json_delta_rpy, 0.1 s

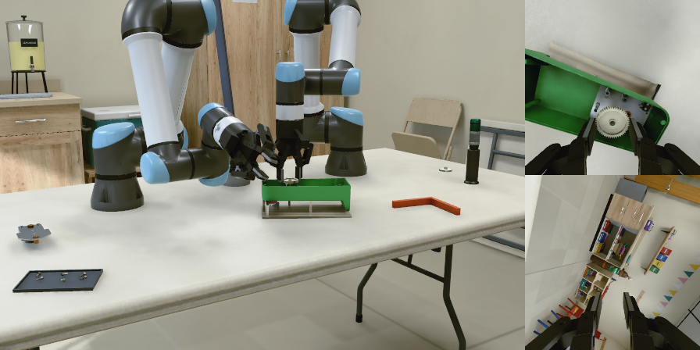R 664 -287 208, 97 -6 -25, 25 42 87, 30. L 376 -33 109, 0 0 -100, -14 -99 0, 45. Camera 1699 -909 452, -84 50 -21, 51 86 0

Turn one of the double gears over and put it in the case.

{"left": {"position": {"x": -0.1, "y": 0.0, "z": -2.3}, "rotation": {"roll": 0.0, "pitch": 0.0, "yaw": 0.2}, "grip": 0.41}}
